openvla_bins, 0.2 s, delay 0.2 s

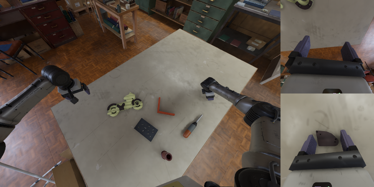R 588 11 798, 56 47 68, -16 87 -46, 71. L -362 4 562, 0 47 88, -91 36 -19, 91. Base. Head -16 62. Camera 731, 0 -47 -88

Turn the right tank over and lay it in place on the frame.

128 128 128 128 128 128 130 128 128 128 128 128 128 248 128 128 128 128 128
